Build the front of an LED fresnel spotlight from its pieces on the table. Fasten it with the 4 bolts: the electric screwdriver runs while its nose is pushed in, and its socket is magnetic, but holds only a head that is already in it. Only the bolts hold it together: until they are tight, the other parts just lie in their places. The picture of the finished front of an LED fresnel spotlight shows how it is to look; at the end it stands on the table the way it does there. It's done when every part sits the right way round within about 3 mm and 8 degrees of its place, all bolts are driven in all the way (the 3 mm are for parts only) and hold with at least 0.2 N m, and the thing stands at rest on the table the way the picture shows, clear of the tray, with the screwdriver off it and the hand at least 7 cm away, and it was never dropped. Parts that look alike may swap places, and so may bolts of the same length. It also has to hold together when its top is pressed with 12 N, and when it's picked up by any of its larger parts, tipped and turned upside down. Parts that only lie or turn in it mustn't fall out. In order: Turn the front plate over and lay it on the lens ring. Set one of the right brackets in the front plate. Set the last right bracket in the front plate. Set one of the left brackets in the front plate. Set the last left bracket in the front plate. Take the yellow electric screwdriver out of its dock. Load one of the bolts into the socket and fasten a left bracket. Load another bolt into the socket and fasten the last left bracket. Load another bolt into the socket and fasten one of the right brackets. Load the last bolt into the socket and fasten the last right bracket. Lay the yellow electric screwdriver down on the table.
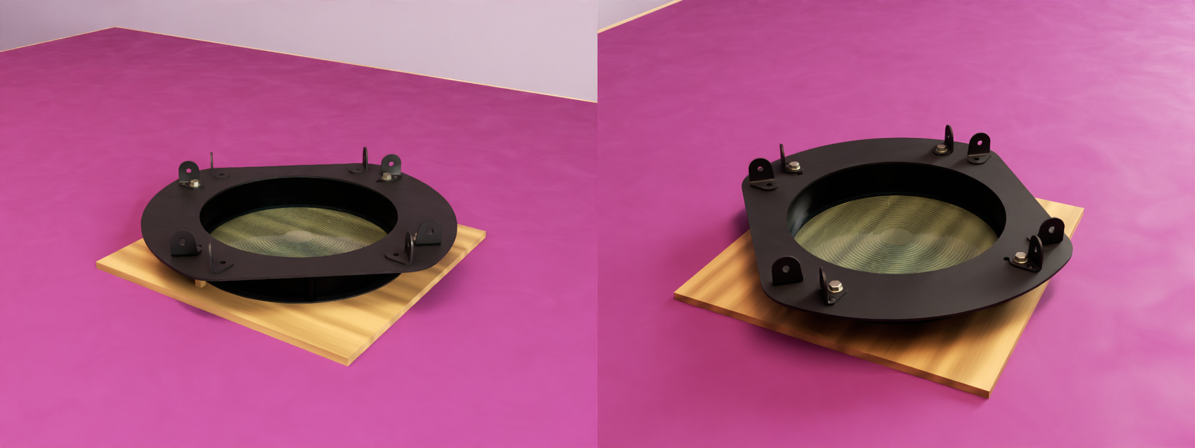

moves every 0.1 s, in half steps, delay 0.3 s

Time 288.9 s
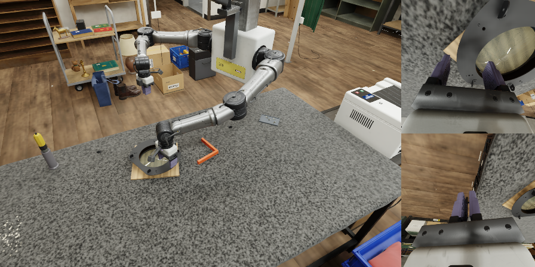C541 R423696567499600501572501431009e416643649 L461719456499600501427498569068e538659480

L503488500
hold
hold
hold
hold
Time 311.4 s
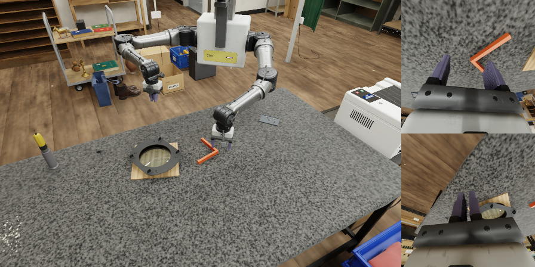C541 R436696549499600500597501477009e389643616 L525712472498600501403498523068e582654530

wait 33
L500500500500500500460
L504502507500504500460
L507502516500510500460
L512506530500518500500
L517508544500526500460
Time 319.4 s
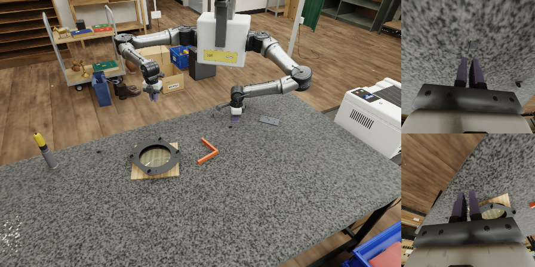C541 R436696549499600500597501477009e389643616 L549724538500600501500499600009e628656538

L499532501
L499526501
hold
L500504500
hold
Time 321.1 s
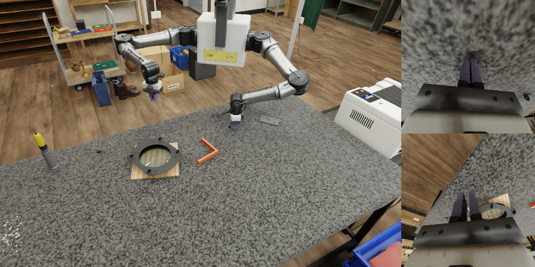C541 R436696549499600500597501477009e389643616 L549736538501600500500500600001e626663539

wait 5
L500496500
L500486500
L500474500
L500460500
L501452501
L501450499
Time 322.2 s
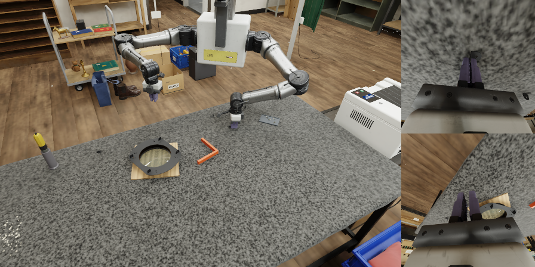C541 R436696549499600500597501477009e389643616 L549735539501600500500500600001e627662539

L501456499
L500468497
L499480499
hold
hold
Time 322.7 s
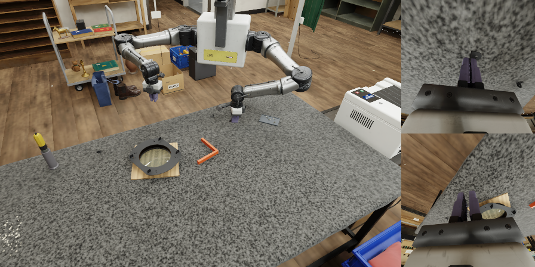C541 R436696549499600500597501477009e389643616 L550724538501600500500500600001e629657538

hold
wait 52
R504500499500502500500 L494496500506500500500e496492496
R511500497499506499500 L480490499518496502500
R527500494496512496500 L468484498530494505500
R547500488493520493500 L462482495535492505500
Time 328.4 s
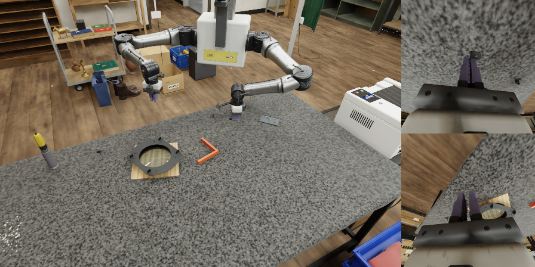C541 R436696549499600500597501477009e389643616 L549721538501600500500500600001e629656538

R564500486492528491500 L462484498538492505500
R572498486492532491500 L462482498538492505500
R575496486490534490500 L460480496535492505500
R575496486490534490500 L460478496535492505500
R575498486490534490500e522502460 L460480499535492505500
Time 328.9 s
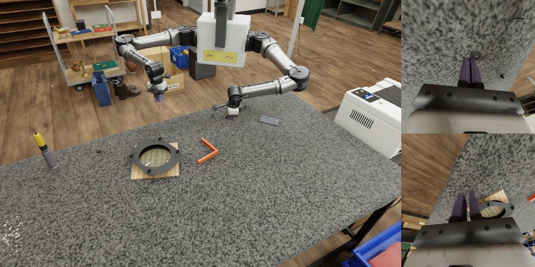C541 R445696547503600496593496463009e391644612 L542718538497597525496475597001e623656536

R575498486490534490500 L462480498535490505500
R575500484489534488500 L460480496535490505500
R575500484490534490500 L460482499537492507500
R575496484490534490500e534508451 L460478499535492505500
R575498484490534490500 L460480499535492505500
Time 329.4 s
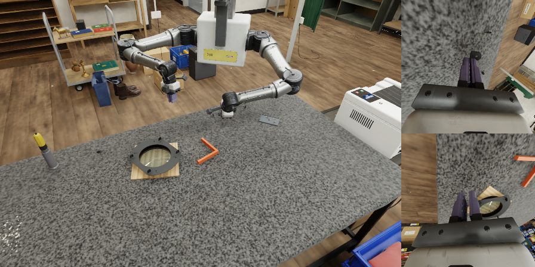C541 R465695544509599486577484438009e396645602 L532712537490584554490446583001e614659534

R574498482489534488500 L460480496535492505500
R573500483490532490500e544512450 L459482495535492505500
R574500485490532490500 L461480493535492505500
R570498486490532490500 L461478493535492505500e458522499
R560496487492528491500e542510460 L466478493531492504500
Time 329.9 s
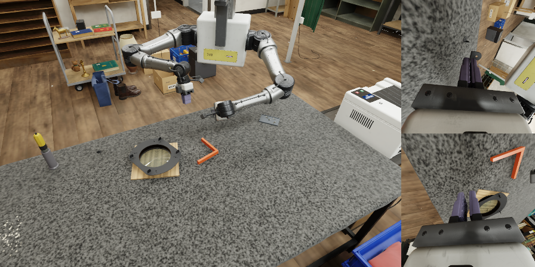C541 R484695539511596474553472420009e406649589 L522707536481562576488421561001e604666534

R543498490493520493500 L480488497518496502500
R526498492496512496500
R511500497
hold
R499500501500500500500
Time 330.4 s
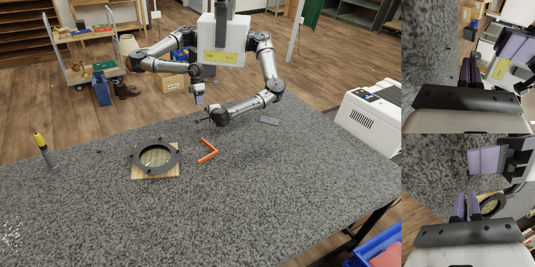C541 R500695536511593464529463412009e417651578 L513703534474539589488408537001e595671534

hold
R500500500
hold
hold
hold
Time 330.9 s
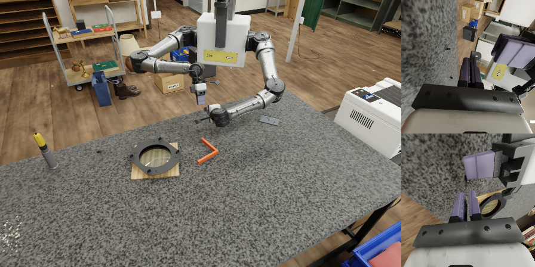C541 R501695535511592463526462411009e418652577 L513703534474539589488408537001e595671534

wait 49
R500510497
R504524493
R506530492
R504528490
R502524490
R502522490
R503514494
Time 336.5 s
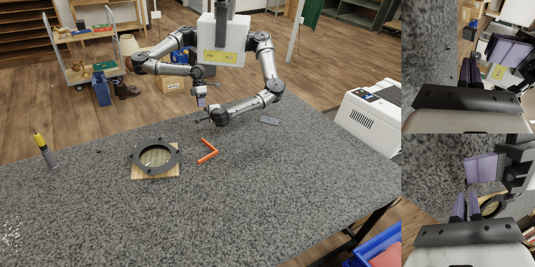C541 R502698534511593464526462411009e419654577 L513703534474539589488408537001e595671534

R501506499
hold
hold
hold
hold
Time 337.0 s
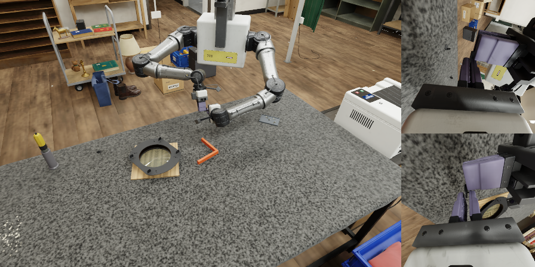C541 R503703533511592463527462411009e420657577 L513703534474539589488408537001e595671534

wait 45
R500500500500500500497
hold
hold
hold
hold
R500500500500500500497
hold
hold
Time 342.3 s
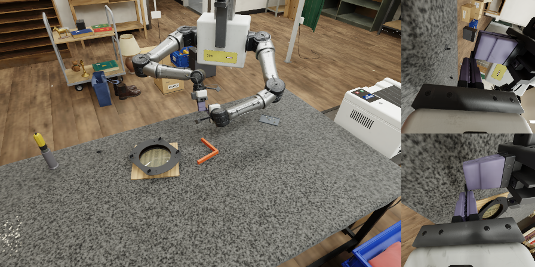C541 R503703533511592463526462411002e420657577 L513703534474539589488408537001e595671534

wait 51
L500500500500500500514
L500500500500500500507
hold
hold
hold
hold
L500498497
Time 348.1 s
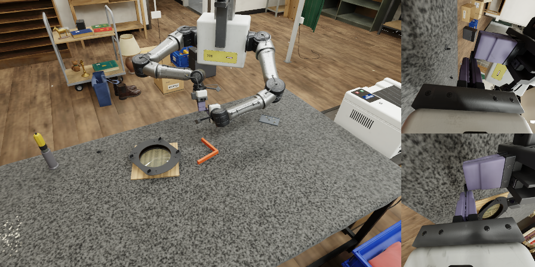C541 R503703533511592463527462411000e420657577 L513703534474539589488408537007e595671534

L502496490
L506490480
L511486471
R493500496500504500500e496492501 L519484465496500498503
R480504491503508500500 L531486465489500497500
R461508485507518499500 L546490473480498494500
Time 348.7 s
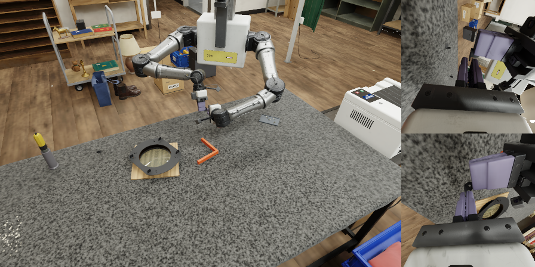C541 R503703533511592463526462411000e420657577 L514701532474539589488408537007e595670534

R440512477510526496500 L560494485473500492500e562462496
R426516471513532496500 L571498488466500491500
R423518468513534496500 L574498488463500491500
R424518467514534498500e480500519 L575498486465500489500
R426518466514534498500 L575498486465500489500
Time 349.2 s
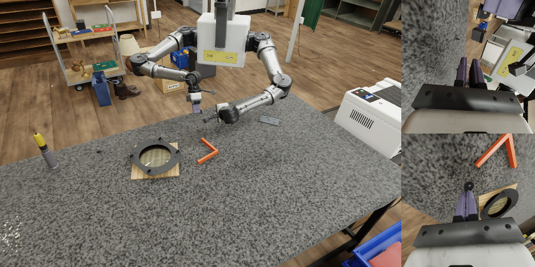C541 R493705529507594467513466407000e417657579 L525699525476553581484415551009e602664532

R426514466513534496500 L572498486464500488500
R426514468513534496500 L574496485464500488500
R423512471514534498500 L575496486465500489500e566462520
R423514471513534499500e493496507 L575494486465500489500
R423514468511534497500 L572492486465500489500
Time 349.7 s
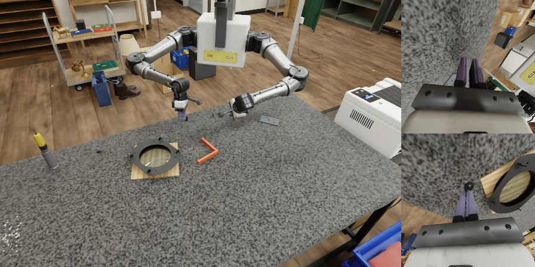C541 R474709520502597478483478404000e412658584 L544698522482578560477438575009e621655535

R422514467511534497500 L571492485465502489500
R420522468514534498500 L571498485465502489500
R424516470514534498500 L571492485465500489500
R430516470513532496500 L571492485465500489500
R434516471511532497500 L570494486465500489500
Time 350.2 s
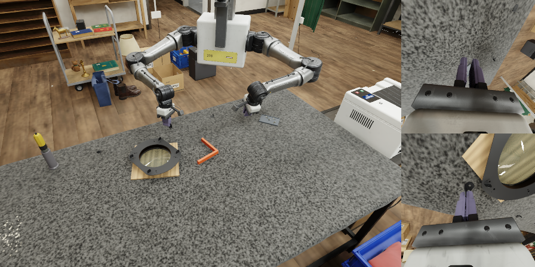C541 R453713512499599489454490412000e410658586 L563697518491594532473467590009e637646541

R445522477510526499500 L558496489470500492500
R465528486506516500500 L543496493480500494500
R482536492503508500500 L524498496490500496500
R493540496e509512495
R499534499
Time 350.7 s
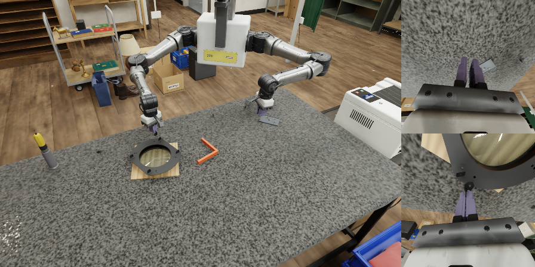C541 R437718506501600501432501427000e413660584 L580695515499600504471496596009e652642551

L500500500500500500500
R500504500
hold
hold
hold
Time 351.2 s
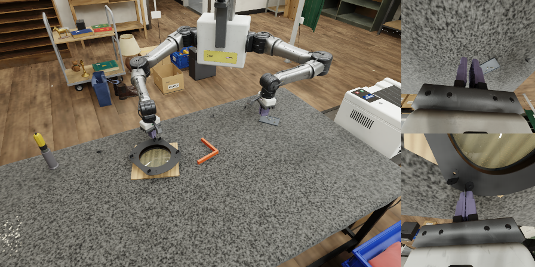C541 R436725505501600501431501428000e415663582 L582695515500600501471499596009e654643553

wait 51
R499502499
R497504500
R497508500
R497508500
R499506501
R500502500
hold
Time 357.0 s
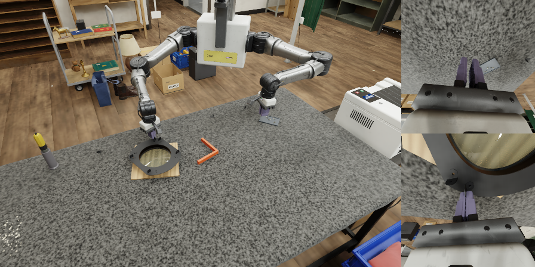C541 R435726505501600501431501428000e415663582 L582695515500600501471499596009e654643553

hold
R500500500
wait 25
R500500500499500496500
R500502500499500493500
hold
hold
